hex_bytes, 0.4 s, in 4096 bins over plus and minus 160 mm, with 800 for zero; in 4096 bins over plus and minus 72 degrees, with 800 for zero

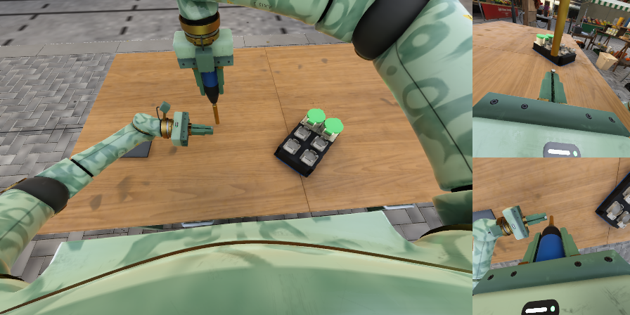R -63 280 341, 0 100 2, 100 -1 9, 36. L -92 449 336, 98 17 7, 6 5 -100, 3. Base. Camera 560, 0 89 45, 100 0 0

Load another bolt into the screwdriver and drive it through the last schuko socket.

8057BD839800800800C3182A80887B8138477B4FFA800800800
